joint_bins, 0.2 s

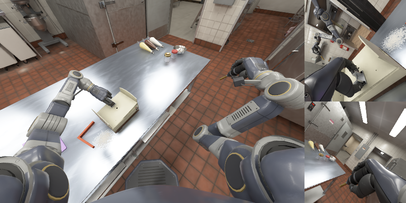R joints 24 36 23 124 23 -92 -22, 472 -421 370, 59 -15 -80, 77 -20 61, 27, tips 14 27 124, 24 69 125, 7 70 125, -10 43 56, -22 42 51. L joints 35 65 -58 34 98 -108 -138, 533 248 114, 13 -38 -92, 66 73 -20, 31, tips 17 -24 124, 25 -69 125, 8 -70 125, -10 -43 56, -22 -42 51. Torso joints 581. Base. Camera 109 -5 673, 59 -4 -81, -7 -100 0

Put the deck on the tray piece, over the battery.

128 128 128 128 128 128 128 34 128 128 128 128 128 128 128 128 128 128 128 128 128 128 128 122 130 126 120 125 128 132 43 128 128 128 128 128 128 128 128 128 128 128 128 128 128 128 128 128 128 128
